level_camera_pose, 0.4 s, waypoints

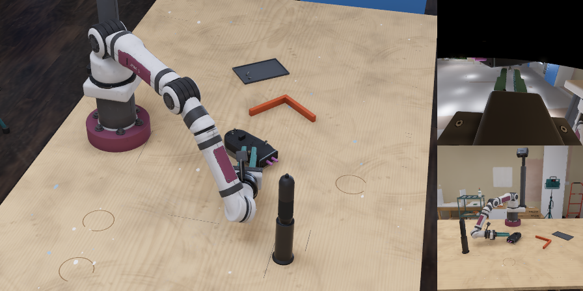R 65 1106 1434, 11 11 99, -99 -2 12, 13. Camera 1160, -1 60 80, 100 1 0
R516777609511511599401498512013

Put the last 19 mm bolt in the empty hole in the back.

R516774607
